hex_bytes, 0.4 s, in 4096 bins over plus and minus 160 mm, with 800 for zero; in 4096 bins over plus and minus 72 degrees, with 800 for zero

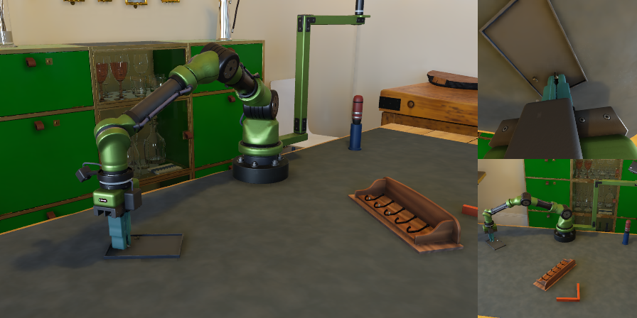R -242 427 844, 0 100 0, -31 0 -95, 6. Camera 443, 0 29 96, 100 0 0

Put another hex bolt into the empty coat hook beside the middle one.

8327F577C801807816F68
